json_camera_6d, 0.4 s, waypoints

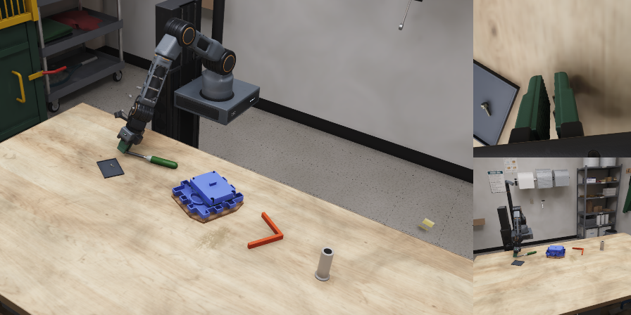R -458 -38 2128, -50 74 45, 42 -25 87, 9. Base. Camera 1964, 8 -83 -55
{"arm": {"position": [-0.458, -0.038, 2.128], "rotation": [-0.758, -0.624, 0.190, 0.421, -0.246, 0.873], "gripper": 0.009}, "base": [0.000, 0.000, 0.000]}

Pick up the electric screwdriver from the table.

{"arm": {"position": [-0.454, -0.045, 2.123], "rotation": [-0.759, -0.623, 0.191, 0.421, -0.246, 0.873], "gripper": 0.010}, "base": [0.000, 0.000, 0.000]}
